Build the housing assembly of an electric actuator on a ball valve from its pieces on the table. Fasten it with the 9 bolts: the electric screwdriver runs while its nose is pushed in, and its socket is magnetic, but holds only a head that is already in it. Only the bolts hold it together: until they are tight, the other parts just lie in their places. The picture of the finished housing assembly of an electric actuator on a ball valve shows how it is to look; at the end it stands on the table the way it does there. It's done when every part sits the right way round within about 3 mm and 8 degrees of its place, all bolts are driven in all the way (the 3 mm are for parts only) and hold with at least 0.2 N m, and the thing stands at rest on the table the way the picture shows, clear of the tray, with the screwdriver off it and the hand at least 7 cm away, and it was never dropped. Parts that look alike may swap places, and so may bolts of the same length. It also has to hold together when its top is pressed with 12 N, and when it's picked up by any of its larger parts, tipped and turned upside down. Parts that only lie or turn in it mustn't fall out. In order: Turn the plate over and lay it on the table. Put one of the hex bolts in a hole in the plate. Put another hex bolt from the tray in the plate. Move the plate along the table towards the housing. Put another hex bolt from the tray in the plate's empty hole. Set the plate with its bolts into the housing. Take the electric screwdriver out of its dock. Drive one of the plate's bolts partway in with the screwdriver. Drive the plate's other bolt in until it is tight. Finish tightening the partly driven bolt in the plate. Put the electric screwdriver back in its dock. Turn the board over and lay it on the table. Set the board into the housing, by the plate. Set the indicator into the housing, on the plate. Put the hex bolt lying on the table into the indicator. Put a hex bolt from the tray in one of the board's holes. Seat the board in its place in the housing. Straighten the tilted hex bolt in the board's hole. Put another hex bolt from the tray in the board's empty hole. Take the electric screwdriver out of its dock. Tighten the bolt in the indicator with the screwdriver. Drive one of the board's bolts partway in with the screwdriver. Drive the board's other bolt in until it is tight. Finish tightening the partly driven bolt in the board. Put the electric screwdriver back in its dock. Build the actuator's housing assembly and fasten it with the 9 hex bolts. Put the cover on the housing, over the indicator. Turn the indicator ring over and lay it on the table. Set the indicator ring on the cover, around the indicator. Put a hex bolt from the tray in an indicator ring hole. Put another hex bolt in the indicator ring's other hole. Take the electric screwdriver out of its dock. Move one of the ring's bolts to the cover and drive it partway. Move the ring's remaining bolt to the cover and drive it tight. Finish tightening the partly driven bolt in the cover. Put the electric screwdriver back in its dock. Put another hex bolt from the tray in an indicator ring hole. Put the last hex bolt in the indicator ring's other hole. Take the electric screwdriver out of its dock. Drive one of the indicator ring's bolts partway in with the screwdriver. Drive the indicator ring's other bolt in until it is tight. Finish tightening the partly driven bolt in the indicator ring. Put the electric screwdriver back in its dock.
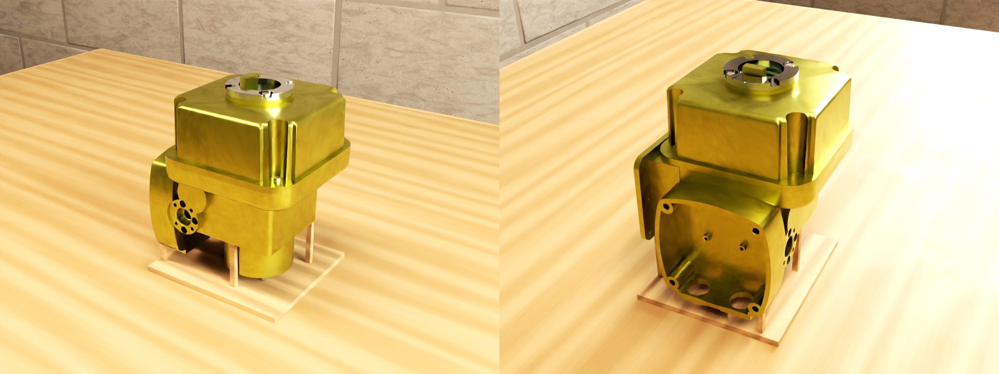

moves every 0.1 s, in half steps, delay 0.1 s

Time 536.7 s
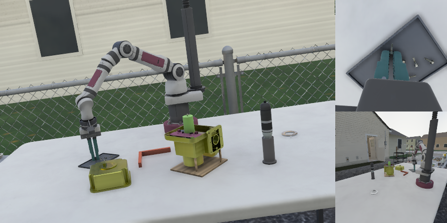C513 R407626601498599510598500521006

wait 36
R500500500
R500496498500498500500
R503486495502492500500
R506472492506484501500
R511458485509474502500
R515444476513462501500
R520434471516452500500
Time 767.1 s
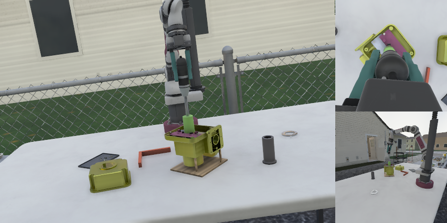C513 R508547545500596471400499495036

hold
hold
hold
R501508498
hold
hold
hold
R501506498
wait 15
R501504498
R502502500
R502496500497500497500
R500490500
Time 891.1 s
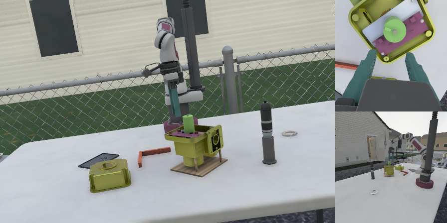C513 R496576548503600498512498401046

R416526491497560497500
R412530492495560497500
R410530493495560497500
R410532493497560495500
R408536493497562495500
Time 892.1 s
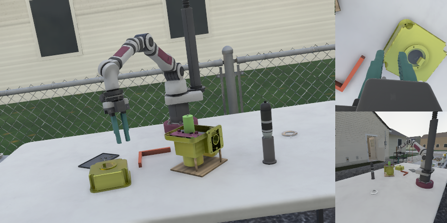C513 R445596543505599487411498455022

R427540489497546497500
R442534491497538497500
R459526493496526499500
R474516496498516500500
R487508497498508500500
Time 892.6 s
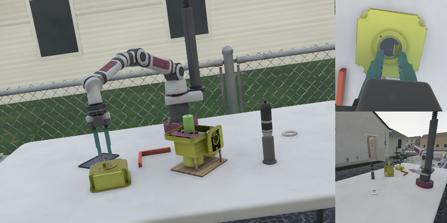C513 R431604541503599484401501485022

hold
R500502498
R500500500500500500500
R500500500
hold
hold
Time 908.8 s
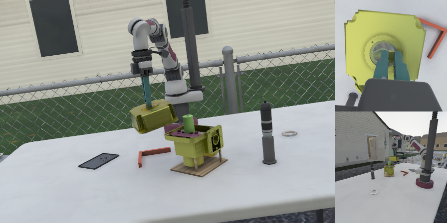C513 R478562547497600503477496597008

R551476506501542504500
R551480506503542503500
R548482505501542504500
R548488505501540506500
R551490508501540506500
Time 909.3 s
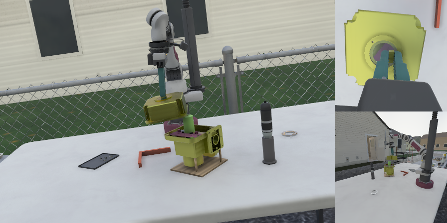C513 R492557549492599507518494598008

R551494508499542506500
R547494507498542507500
R547500507498540507500
R547506505498538507500
R538516503499532506500
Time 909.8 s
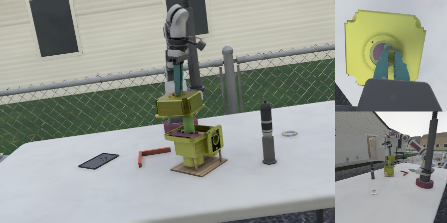C513 R505558551488599510555498583008

R527526502499526504500
R519534502499516502500
R511540504500508502500
R505538503
R500532500
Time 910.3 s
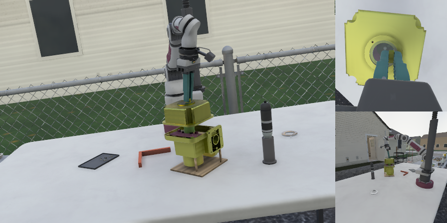C513 R509567551487598512567500574008

R500524500
R500516500
R500506500
hold
R502496500498500500500
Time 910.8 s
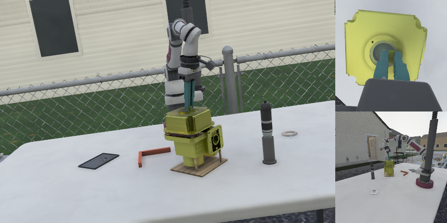C513 R509572551487598512567500575008

hold
R500496500
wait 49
R500498500
R498502500
R498506500
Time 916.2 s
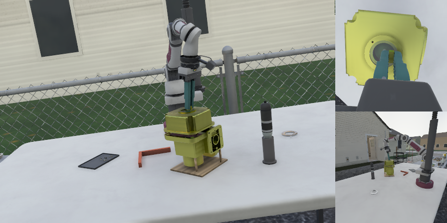C513 R509573551487599511567501575008

R498508500
R498508500500500500500
R498506500
R500504500
R500502500
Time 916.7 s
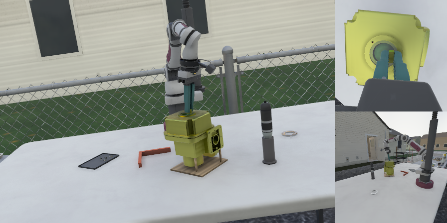C513 R509576551487599511567500575008

R500500500
hold
R500498500500500500500
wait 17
R500500502
R502500501
R502500501
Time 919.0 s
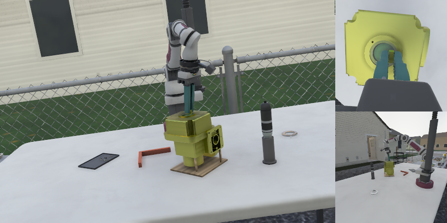C513 R509576551487599511567500575008

hold
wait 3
R500500500500500500514
R500504500500500500508
hold
hold
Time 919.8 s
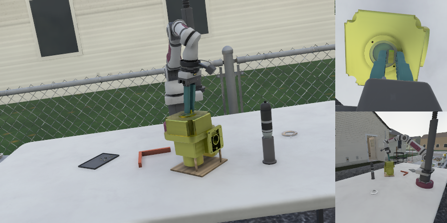C513 R509576551487599511567500575018

hold
hold
hold
hold
hold
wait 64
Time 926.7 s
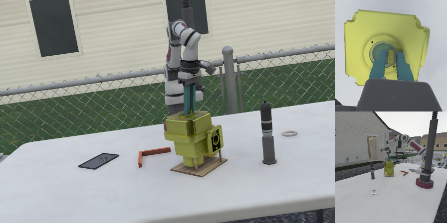C513 R509576551487599511567500575016

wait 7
R500496500
R500492502
R505484503500494500500
R509478504501486498500
R518476508503474497500
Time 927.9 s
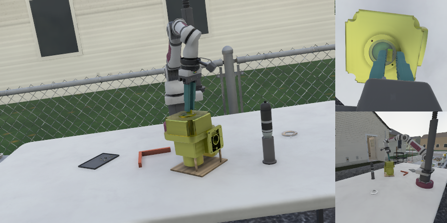C513 R510574552487599510564500577016

R530478513503462497500
R540482519505452495500
R549488523504444493500
R553496522504440493500
R551500525507438494540
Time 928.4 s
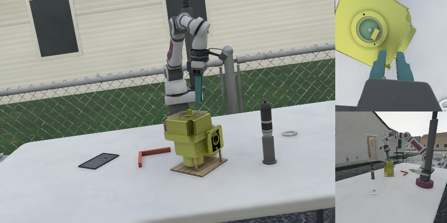C513 R520569556488599508526495596016

R551502525507438494540
R551502523505438495540
R548506521505438495540
R548510521507438494532
R549512523507438494500
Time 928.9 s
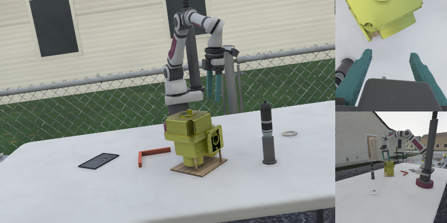C513 R534570563488599506466490593067

R549512523505440495500
R549512525505440495500
R547512526505438495500
R549514525505438495500
R551514525505438495500
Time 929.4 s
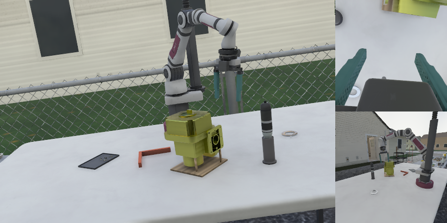C513 R548574570490599504419489557078

R551516523503438497500
R551518523503438497500
R549520525505440495500
R549524525505440495500
R551526525503438497500
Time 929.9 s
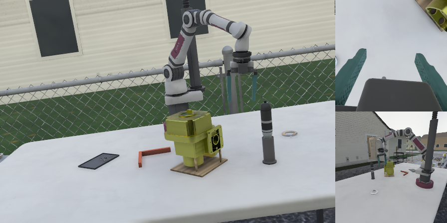C513 R562579576491600502400491501078

R551528525503438497500
R549530525503438495500
R550532527503438495500
R549534525503438497500
R549532525503438497500
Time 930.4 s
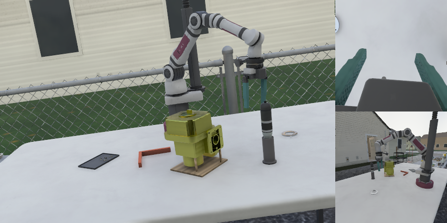C513 R576587584493600501418494444078

R549534525503438495500
R549534525503438495500
R549538525503438497500
R549540523501438498500
R547542526501438496500
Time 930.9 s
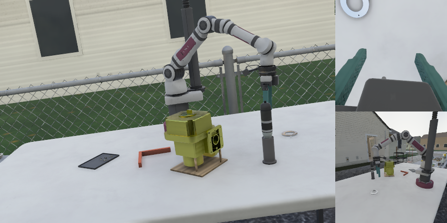C513 R589597591495600501464499407078

R547542526501438496500
R549544525501438496500
R548546528501438496500
R547550526501440496500
R545552524501444498500
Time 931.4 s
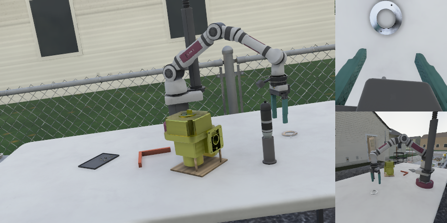C513 R602610599497600500524501403078

R538546522501452498500
R531538517501460496500
R521526511499472496500
R514516505500486498500
R508508500500494498500
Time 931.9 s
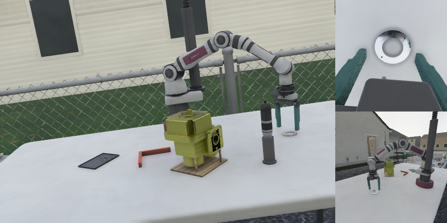C513 R611621604499600500559501419078

hold
hold
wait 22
R500502500
R500510502500500502500
R503518503
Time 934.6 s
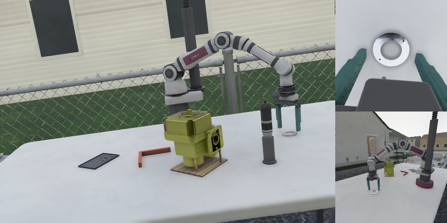C513 R611622603499600500559500420078

R503520503
R500516502
R500514500
R500510500
R500506500
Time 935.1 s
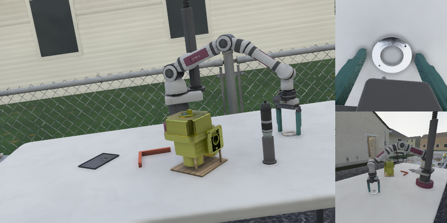C513 R612626604499600500559501420078

R500502500500500500460
R500502500500500502460
R500502500500500502460
R500502500502500500460
R498502500502500500490
